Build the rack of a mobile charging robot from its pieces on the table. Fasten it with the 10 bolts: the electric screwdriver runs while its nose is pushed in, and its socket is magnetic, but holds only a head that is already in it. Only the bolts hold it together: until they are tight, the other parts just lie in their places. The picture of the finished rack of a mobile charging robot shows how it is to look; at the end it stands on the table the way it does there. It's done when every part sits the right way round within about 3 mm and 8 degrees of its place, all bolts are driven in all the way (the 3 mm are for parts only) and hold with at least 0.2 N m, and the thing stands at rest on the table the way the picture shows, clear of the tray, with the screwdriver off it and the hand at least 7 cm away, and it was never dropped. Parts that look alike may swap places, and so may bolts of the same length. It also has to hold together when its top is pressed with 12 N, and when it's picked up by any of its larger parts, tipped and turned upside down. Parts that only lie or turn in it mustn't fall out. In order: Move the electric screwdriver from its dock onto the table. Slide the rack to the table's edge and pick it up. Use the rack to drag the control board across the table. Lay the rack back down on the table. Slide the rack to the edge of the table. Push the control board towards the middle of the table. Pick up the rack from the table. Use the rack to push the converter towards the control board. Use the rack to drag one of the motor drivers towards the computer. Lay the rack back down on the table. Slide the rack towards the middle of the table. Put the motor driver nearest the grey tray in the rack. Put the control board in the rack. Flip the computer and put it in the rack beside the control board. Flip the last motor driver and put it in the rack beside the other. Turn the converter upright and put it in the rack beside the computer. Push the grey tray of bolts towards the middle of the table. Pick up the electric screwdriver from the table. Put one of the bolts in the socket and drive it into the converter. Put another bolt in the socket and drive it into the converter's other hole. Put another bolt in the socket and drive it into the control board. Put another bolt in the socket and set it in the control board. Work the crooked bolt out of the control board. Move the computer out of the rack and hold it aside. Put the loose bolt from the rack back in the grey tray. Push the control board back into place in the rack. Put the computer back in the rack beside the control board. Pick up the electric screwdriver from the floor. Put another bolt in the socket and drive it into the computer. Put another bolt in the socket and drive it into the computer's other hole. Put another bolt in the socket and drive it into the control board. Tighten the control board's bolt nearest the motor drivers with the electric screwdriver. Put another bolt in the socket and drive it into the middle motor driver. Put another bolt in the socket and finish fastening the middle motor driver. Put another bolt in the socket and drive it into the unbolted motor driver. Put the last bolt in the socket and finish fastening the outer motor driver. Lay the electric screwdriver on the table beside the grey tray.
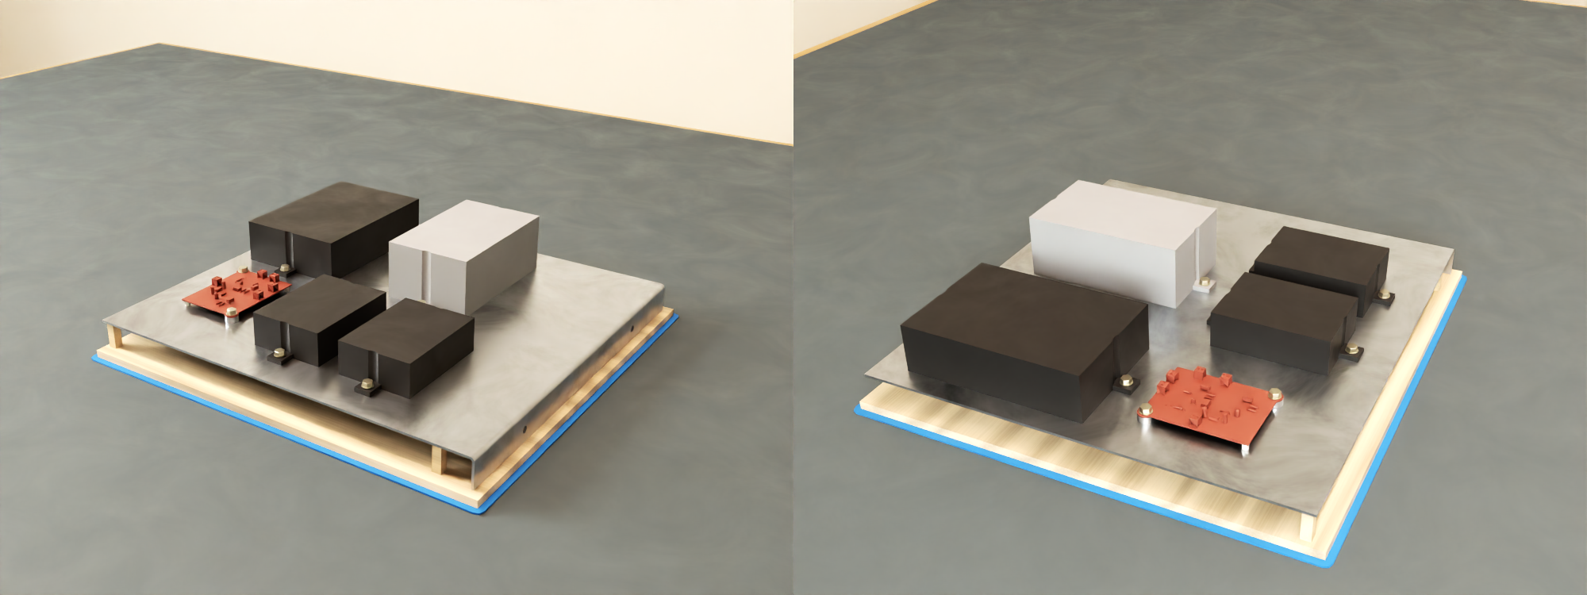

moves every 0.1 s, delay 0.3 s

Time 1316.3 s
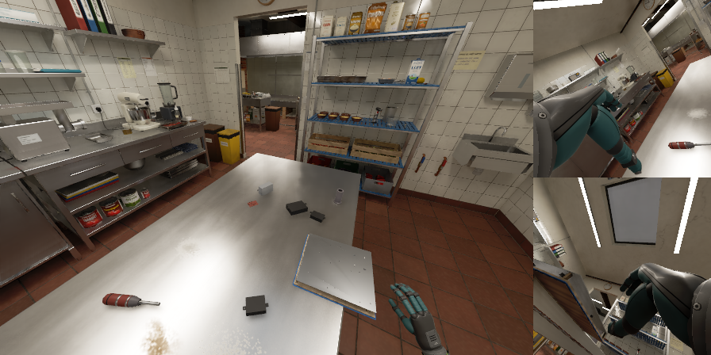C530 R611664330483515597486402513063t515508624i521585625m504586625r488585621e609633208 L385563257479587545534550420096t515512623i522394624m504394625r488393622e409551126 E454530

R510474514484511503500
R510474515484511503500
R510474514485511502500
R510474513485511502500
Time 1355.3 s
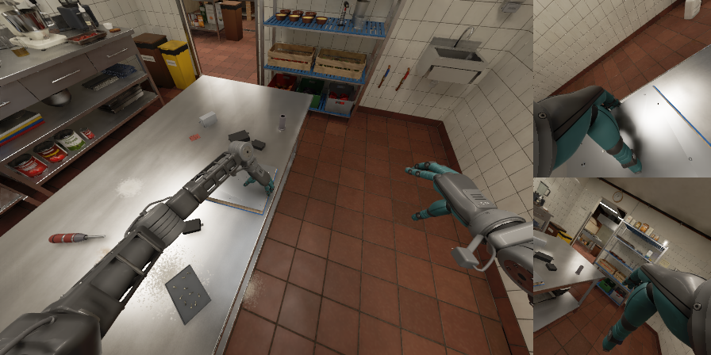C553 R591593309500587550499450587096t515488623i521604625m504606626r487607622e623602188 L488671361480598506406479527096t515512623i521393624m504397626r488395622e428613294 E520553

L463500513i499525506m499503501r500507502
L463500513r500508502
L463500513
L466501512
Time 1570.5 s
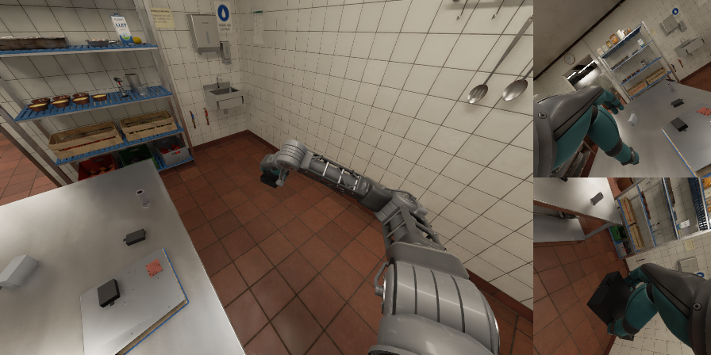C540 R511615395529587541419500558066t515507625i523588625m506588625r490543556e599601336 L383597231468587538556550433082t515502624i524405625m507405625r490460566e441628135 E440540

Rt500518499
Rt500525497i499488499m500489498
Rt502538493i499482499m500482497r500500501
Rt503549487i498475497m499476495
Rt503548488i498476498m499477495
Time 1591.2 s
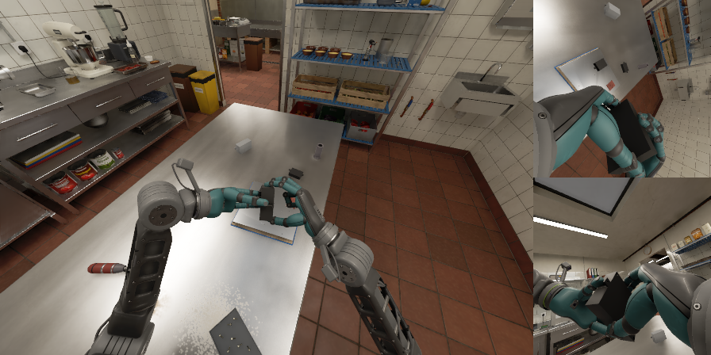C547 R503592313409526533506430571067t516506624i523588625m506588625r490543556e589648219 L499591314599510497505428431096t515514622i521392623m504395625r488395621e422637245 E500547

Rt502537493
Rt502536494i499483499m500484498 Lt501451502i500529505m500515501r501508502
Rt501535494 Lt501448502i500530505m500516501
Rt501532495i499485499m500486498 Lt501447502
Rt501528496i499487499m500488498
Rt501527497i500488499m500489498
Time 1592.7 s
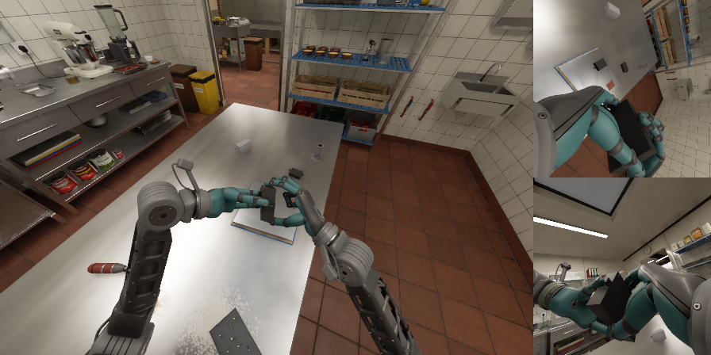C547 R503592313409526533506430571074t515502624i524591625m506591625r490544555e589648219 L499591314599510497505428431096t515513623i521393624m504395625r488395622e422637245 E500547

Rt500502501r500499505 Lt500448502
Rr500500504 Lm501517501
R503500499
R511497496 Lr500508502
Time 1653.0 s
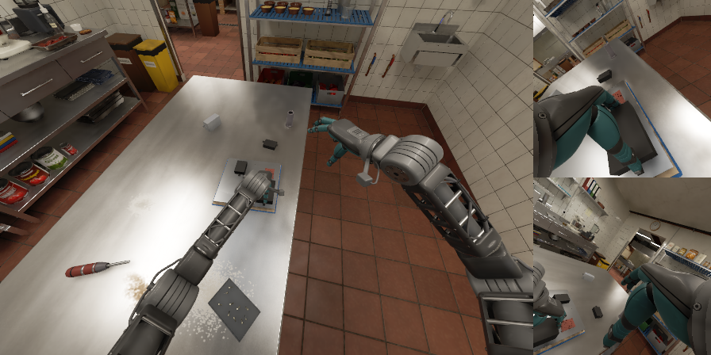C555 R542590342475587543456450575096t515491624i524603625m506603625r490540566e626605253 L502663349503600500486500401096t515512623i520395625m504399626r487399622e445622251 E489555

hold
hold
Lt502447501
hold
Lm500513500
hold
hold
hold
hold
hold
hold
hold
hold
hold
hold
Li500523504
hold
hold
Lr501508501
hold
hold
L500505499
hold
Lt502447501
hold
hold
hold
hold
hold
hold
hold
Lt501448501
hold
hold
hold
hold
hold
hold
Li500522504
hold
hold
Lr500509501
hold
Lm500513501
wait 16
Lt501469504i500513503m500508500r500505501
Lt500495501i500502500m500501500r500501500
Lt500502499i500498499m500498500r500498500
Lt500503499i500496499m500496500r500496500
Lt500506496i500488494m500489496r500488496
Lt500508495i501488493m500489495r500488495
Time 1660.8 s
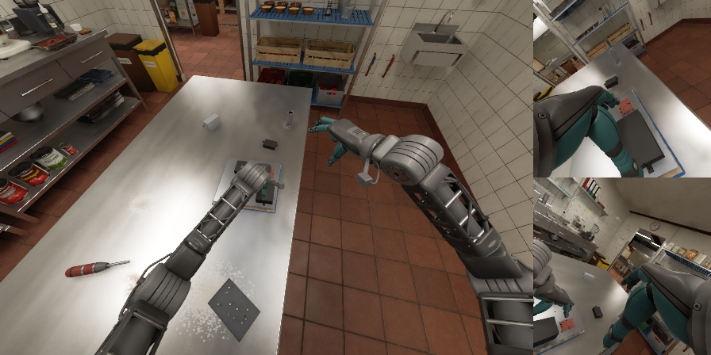C555 R542590342475587543456450575096t515491624i524603625m506603625r490540566e626605253 L500649349503600501486502401096t515521619i521387621m504385621r487385617e440618253 E489555

L459470483507501499500
L459470483507501499500
L459472483507500499500
L459472484508500499500
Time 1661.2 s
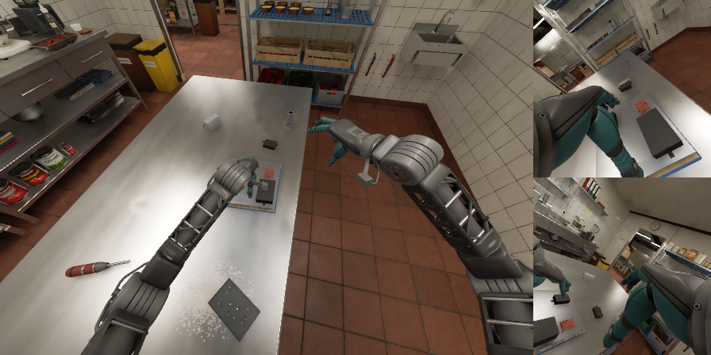C555 R542590342475587543456450575096t515491624i524603625m506603625r490540566e626605253 L487636344504599511487511402096t515521619i521387621m504385621r487385617e426620249 E489555

L459472484508500499500
L458471484507500500500
L459472484507500500500e466491477
L459472484507501499500
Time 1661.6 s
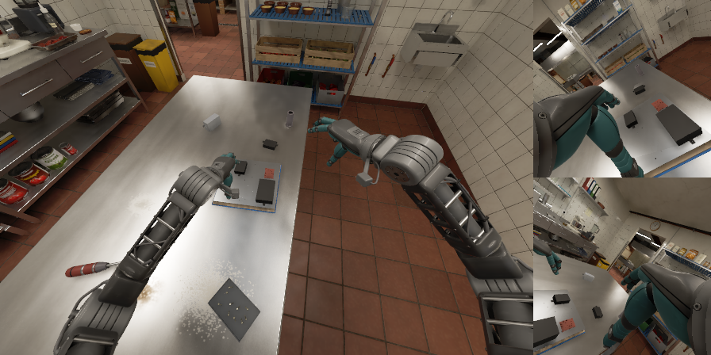C555 R542590342475587543456450575096t515491624i524603625m506603625r490540566e626605253 L470624337506597522486522404096t515521619i521387621m504385621r487385617e410620240 E489555

L459472484507501499500
L458471484507500499500
L459471484508500499500
L459471484508500499500
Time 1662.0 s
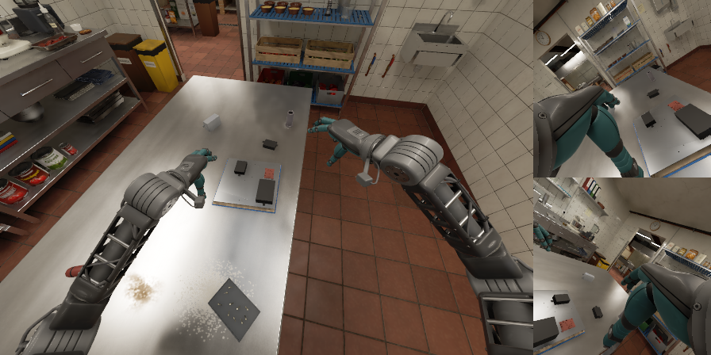C555 R542590342475587543456450575096t515491624i524603625m506603625r490540566e626605253 L453612331507594532486533407096t515521619i521387621m504385621r487385617e396618230 E489555

L461473484507500500500
L466476487506500500500
L473481490505500500500
L482487493503500499500
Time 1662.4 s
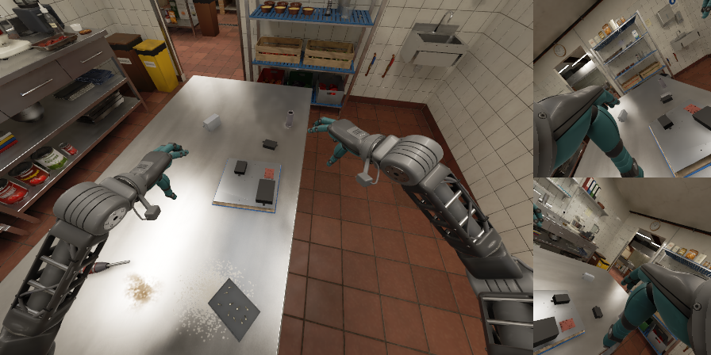C555 R542590342475587543456450575096t515491624i524603625m506603625r490540566e626605253 L436600325508590543486544411096t515521619i521387621m504385621r487385617e384613218 E489555

L490493496502500499500
L496497499
hold
hold
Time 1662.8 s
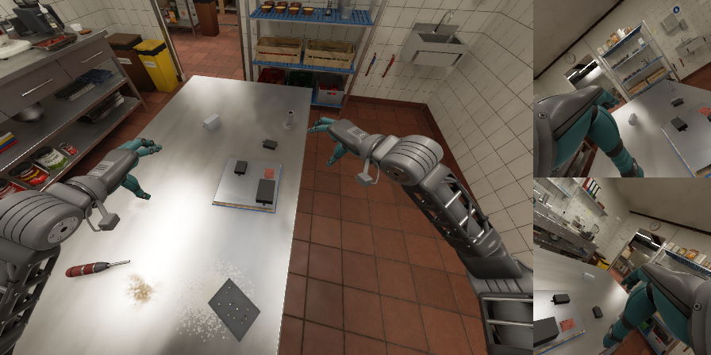C555 R542590342475587543456450575096t515491624i524603625m506603625r490540566e626605253 L424591320508587549486550414096t515521619i521387621m504385621r487385617e378608209 E489555

hold
hold
hold
hold
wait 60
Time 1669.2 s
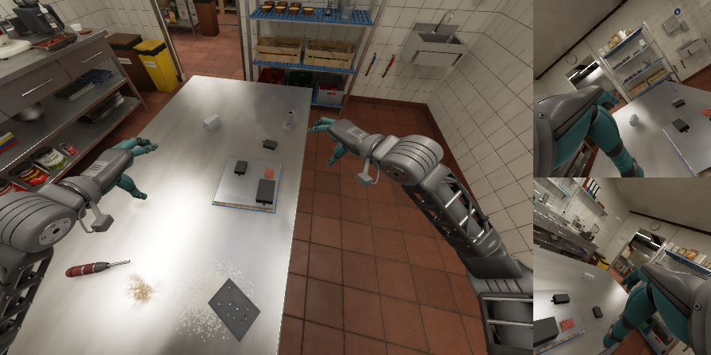C555 R542590342475587543456450575096t515491624i524603625m506603625r490540566e626605253 L423590320509586550486551415096t516521619i521385620m504385621r487385617e377608208 E489555

hold
hold
hold
hold
hold
hold
hold
hold
hold
hold
hold
hold
hold
hold
hold
hold
hold
hold
hold
hold
hold
hold
Li500499499
hold
hold
Li501497498
Li501496497
hold
Li500496497
Li500496497
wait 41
B501502502
B504509511
B509520524
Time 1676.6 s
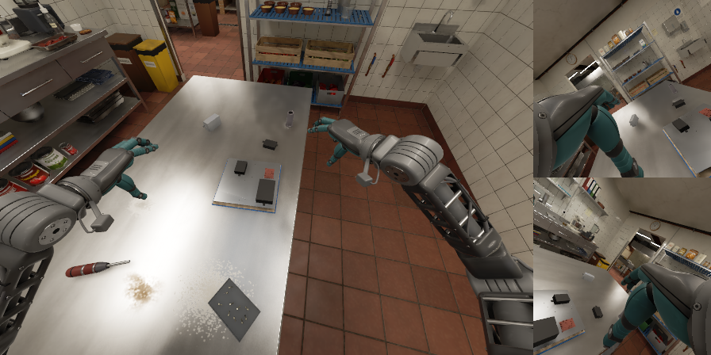C555 R542590342475587543456450575096t515491624i524603625m506603625r490540566e626605253 L423590320509586550486551415096t515521619i521387621m504385621r487385617e377608208 E489555

L497499500 B514532538
B519542549
B524550559
B530555566
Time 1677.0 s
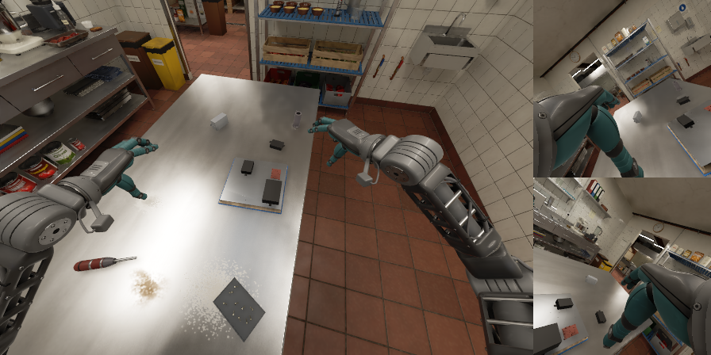C555 R536593344474587543455450574096t515491624i524603625m506603625r490540566e624609255 L418594320508586550488551415096t515521619i521387621m504385621r487385617e375611209 E489555

B534557571
B538556572
B540553571
B540548567
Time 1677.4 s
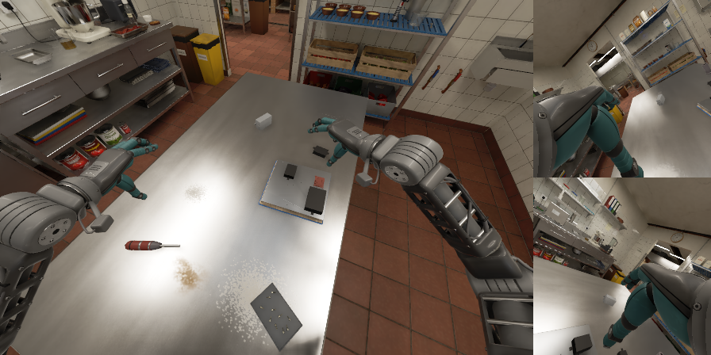C555 R532597343473587542454450573096t515491624i524603625m506603625r490540566e624612253 L414597317507586550490551414096t515521619i521387621m504385621r487385617e376615204 E489555

B537541560
B533532550
B526524539
B518516527
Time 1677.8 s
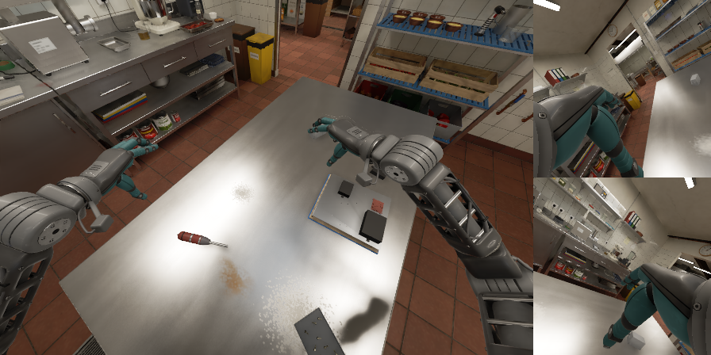C554 R535592348474587543454450574096t515491624i524603625m506603625r490540566e626607257 L417592323507586550489551415096t515521619i521387621m504385621r487385617e377610210 E489555

B509507513
hold
hold
hold
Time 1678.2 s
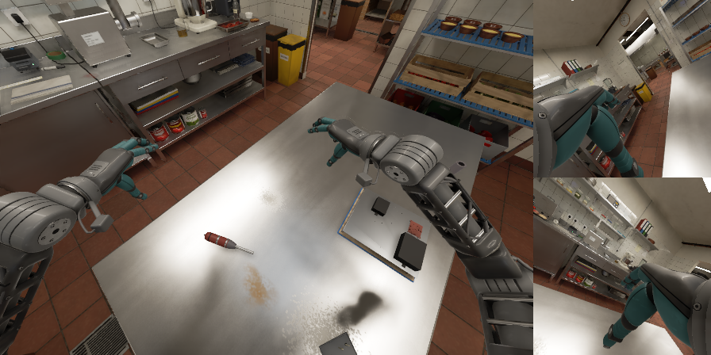C556 R541595341475587543456450575096t515491624i524603625m506603625r490540566e627610252 L422595319509586550487551415096t515521619i521386621m504385621r487385617e378613206 E489555

L498499500500500501500
hold
hold
L501501500
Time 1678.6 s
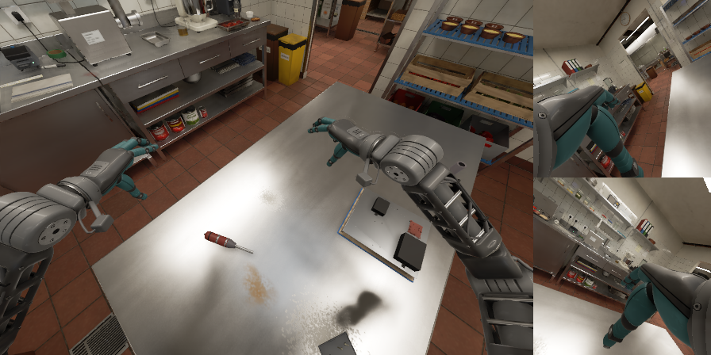C556 R542595341475587543456450575096t515491624i524603625m506603625r490540566e627610252 L424595319509586550487551415096t515521619i521386621m504385621r487385617e377612206 E489555

hold
hold
Li500497498
Li500497498
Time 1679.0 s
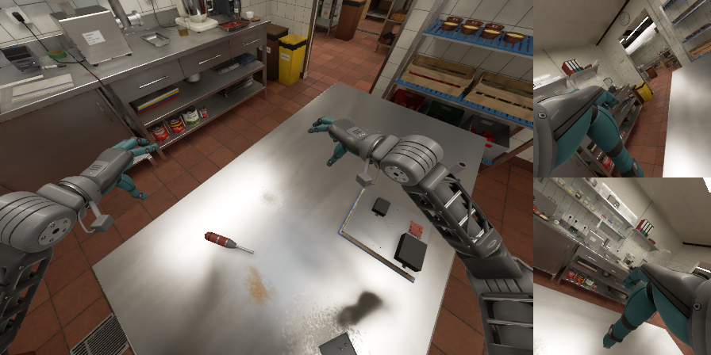C556 R543595341475587543456450575096t515491624i524603625m506603625r490540566e627610252 L424595319508586550486551415096t515521619i521386621m504385621r487385617e377612206 E489555

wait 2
E494499
E474493
E442485
E407475
E378467
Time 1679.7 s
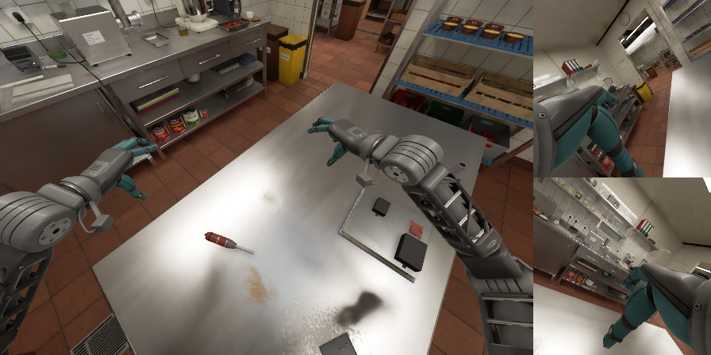C556 R542595341475587543456450575096t515491624i524603625m506603625r490540566e627610252 L424595319508586550486551415096t515521619i521387621m504385621r487385617e378612206 E489555

E363463
E362463
E376467
E403474
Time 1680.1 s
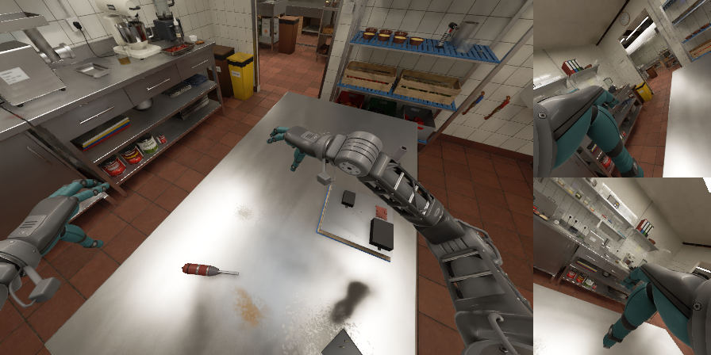C550 R512594349465587535439450561096t515491624i524603625m506603625r490540566e616609285 L402594298495586550508551414096t515521619i521387621m504385621r487385617e386611177 E472550

E440484
hold
hold
hold
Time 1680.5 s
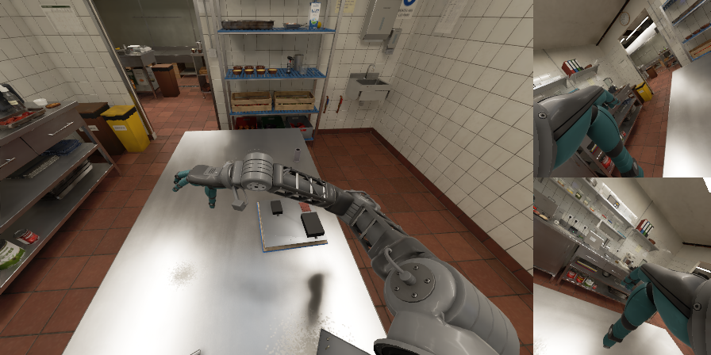C542 R448597337451587512416450520096t515491624i524603625m506603625r490540566e571612337 L382597236470586540552551431096t515521619i521387621m504385621r487385617e431614125 E441542

hold
hold
hold
hold
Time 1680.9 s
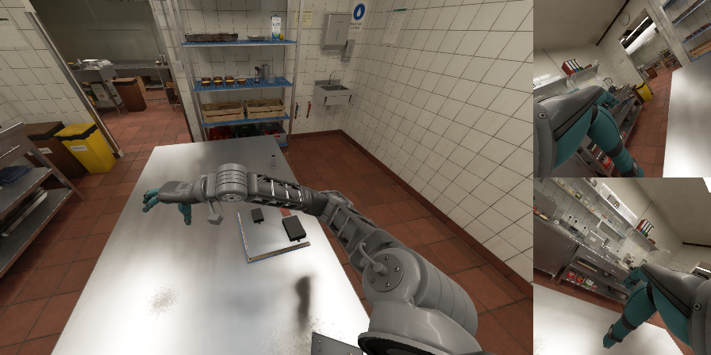C540 R430600327450587505414450508096t515491624i524603625m506603625r490540566e552615343 L379600217464586536561551439096t515521619i521387621m504385621r487385617e444617114 E435540

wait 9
R501501501i500499500
R504503506499502499500
R508506514499505499500t500501500i500499500m500499500
R514511524498509498500
R519516532497511497500t500502500i500498500
R523519539496513496500t500501500i500499500m500499500
R526520543495515495500t500502500i500499500m500499500
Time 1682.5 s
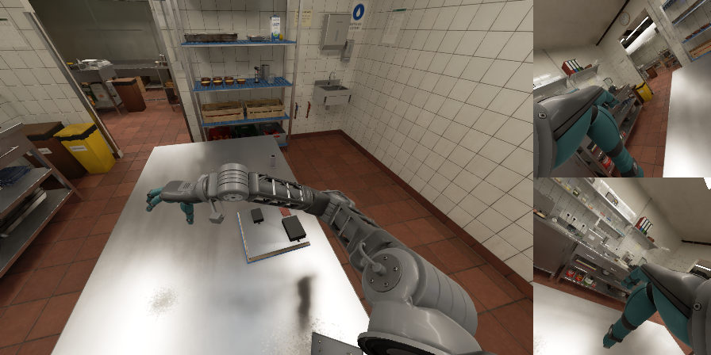C540 R432601329451587505414451511095t515492624i524602625m506602625r490540566e554615344 L379600217464586536561551439096t515521619i521387621m504385621r487385617e444617114 E435540

R527520544495516495500t500501500m500498500
R527519544496515495500t499502500i500498500
R527519543496515495500t499500500m500498500
R526520543496515495500t500502500
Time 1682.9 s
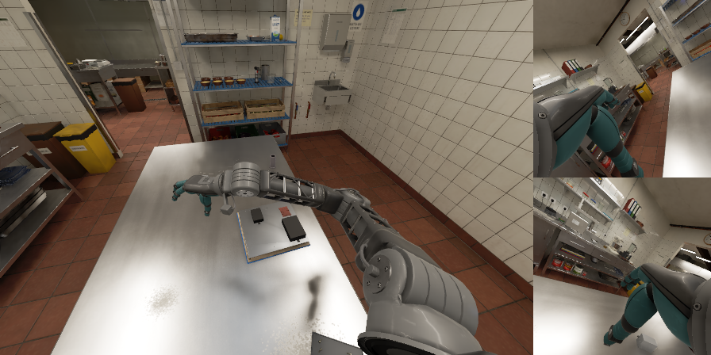C540 R441608344457590509415456529092t516494624i524600625m506601625r490540566e566612343 L379600217464586536561551439096t515521619i521387621m504385621r487385617e444617114 E435540

R526520544496516495500t500501500i500499500m500498500
R526520544496516495500i500499500
R526520544496515495500t500501500i500499500m500498500
R525521544496515495500t500502500i500499500
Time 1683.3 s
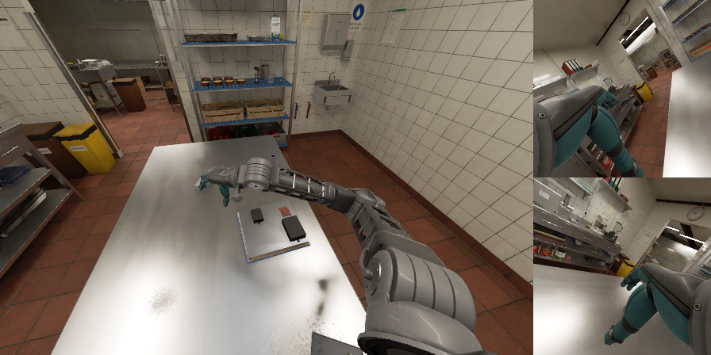C540 R453617362465593511421464550088t515495624i524598625m506599625r490540566e575612341 L379600217464586536561551439096t515521619i521387621m504385621r487385617e444617114 E435540

R525521544496515496500t500507501i500496501m500496501r500500499
R525521544496516496500t500513501i500493501m500493500r500500497
R526521544496516495500t501519501i500490501m500490500
R525520545496515495500t500512500i500493500m500494500r500500497
